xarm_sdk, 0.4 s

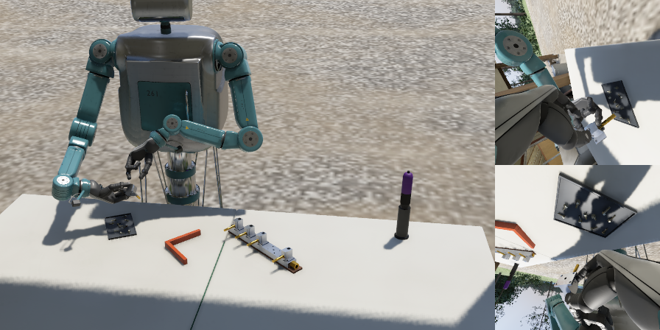R 387 -66 904, -16 93 34, -54 21 -82, 13, tips 15 29 124, 15 67 126, 6 45 63. L 348 -56 931, 82 -2 -57, 13 98 15, 18, tips 15 -23 124, 15 -70 125, 6 -43 74. Base. Camera 2079 647 1841, -89 -16 -43, -16 99 -2
right.set_servo_cartesian([387.4, -65.9, 904.4, -67.4, 27.7, 20.5])
right.set_gripper_position(111)
right.move_thumb(15.1, 28.6, 123.8)
right.move_index(15.5, 67.3, 125.5)
right.move_middle(6.0, 44.9, 62.9)
left.set_servo_cartesian([348.5, -55.8, 931.1, 165.1, 53.6, 160.3])
left.set_gripper_position(160)
left.move_thumb(15.0, -23.4, 124.1)
left.move_index(15.3, -69.9, 125.2)
left.move_middle(6.3, -43.1, 73.7)
base.move(0.0, 0.0, 0.0)

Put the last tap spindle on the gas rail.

right.set_servo_cartesian([387.4, -65.6, 904.7, -67.4, 27.7, 20.5])
right.set_gripper_position(0)
right.move_thumb(16.2, 39.9, 120.8)
right.move_index(16.9, 55.6, 121.9)
right.move_middle(6.0, 44.9, 62.8)
left.set_servo_cartesian([360.9, -56.0, 921.9, 165.1, 53.6, 159.8])
left.set_gripper_position(162)
left.move_thumb(15.1, -23.2, 124.1)
left.move_index(14.5, -69.5, 125.1)
left.move_middle(6.2, -43.3, 73.6)
